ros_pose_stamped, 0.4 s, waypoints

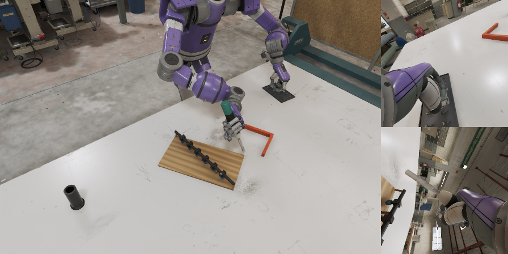R 659 -357 927, 21 -96 -21, 91 11 39, 0, tips 35 63 103, 20 37 69, 5 36 68, -9 33 62. L 434 172 786, -3 -21 -98, -98 -17 7, 0, tips 18 -41 105, 19 -54 107, 6 -45 63, -10 -43 56. Base. Camera 1149 -800 1596, -61 39 -69, 53 85 1
right_pose: {position: {x: 0.6591, y: -0.3569, z: 0.9275}, orientation: {x: 0.600, y: 0.493, z: -0.288, w: 0.560}}
right_gripper: {position: 0.0000}
right_thumb: {thumb_x: 0.0353, thumb_y: 0.0635, thumb_z: 0.1029}
right_index: {index_x: 0.0199, index_y: 0.0372, index_z: 0.0686}
right_middle: {middle_x: 0.0055, middle_y: 0.0364, middle_z: 0.0681}
right_ring: {ring_x: -0.0092, ring_y: 0.0333, ring_z: 0.0621}
left_pose: {position: {x: 0.4345, y: 0.1724, z: 0.7862}, orientation: {x: 0.762, y: -0.639, z: 0.055, w: 0.092}}
left_gripper: {position: 0.0000}
left_thumb: {thumb_x: 0.0176, thumb_y: -0.0411, thumb_z: 0.1054}
left_index: {index_x: 0.0189, index_y: -0.0537, index_z: 0.1075}
left_middle: {middle_x: 0.0064, middle_y: -0.0447, middle_z: 0.0631}
left_ring: {ring_x: -0.0101, ring_y: -0.0431, ring_z: 0.0556}
base: {forward: 0.0000, left: 0.0000, turn_left: 0.000}

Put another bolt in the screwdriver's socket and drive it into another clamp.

right_pose: {position: {x: 0.6381, y: -0.2479, z: 0.8880}, orientation: {x: 0.620, y: 0.632, z: -0.124, w: 0.448}}
right_thumb: {thumb_x: 0.0342, thumb_y: 0.0645, thumb_z: 0.1020}
right_index: {index_x: 0.0212, index_y: 0.0462, index_z: 0.0567}
right_middle: {middle_x: 0.0055, middle_y: 0.0434, middle_z: 0.0581}
right_ring: {ring_x: -0.0102, ring_y: 0.0433, ring_z: 0.0542}
left_pose: {position: {x: 0.4762, y: 0.1156, z: 0.7883}, orientation: {x: 0.715, y: -0.635, z: 0.139, w: 0.256}}
left_gripper: {position: 0.0001}
left_thumb: {thumb_x: 0.0176, thumb_y: -0.0447, thumb_z: 0.1038}
left_index: {index_x: 0.0200, index_y: -0.0503, index_z: 0.1053}
left_middle: {middle_x: 0.0064, middle_y: -0.0445, middle_z: 0.0632}
left_ring: {ring_x: -0.0100, ring_y: -0.0422, ring_z: 0.0562}
base: {forward: 0.0001, left: 0.0002, turn_left: 0.000}
